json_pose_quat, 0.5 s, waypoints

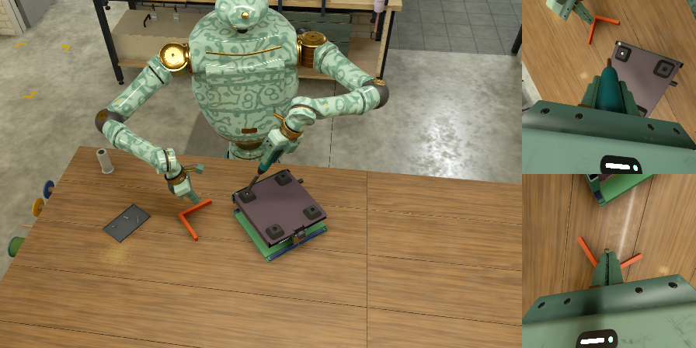R 445 -209 120, 0 34 -94, 98 18 7, 3. L 474 49 315, 0 -48 -88, -52 75 -41, 31. Base. Camera 1527 -39 1385, -68 4 -73, 9 100 -3
{"right": {"position": [0.445, -0.209, 0.120], "rotation": [0.108, -0.628, -0.759, -0.132], "gripper": 0.003}, "left": {"position": [0.474, 0.049, 0.315], "rotation": [0.066, 0.264, -0.933, 0.236], "gripper": 0.031}, "base": [0.000, 0.000, 0.000]}

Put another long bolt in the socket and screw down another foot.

{"right": {"position": [0.468, -0.090, 0.156], "rotation": [0.173, -0.675, -0.694, -0.182], "gripper": 0.000}, "left": {"rotation": [0.066, 0.264, -0.933, 0.237], "gripper": 0.021}}
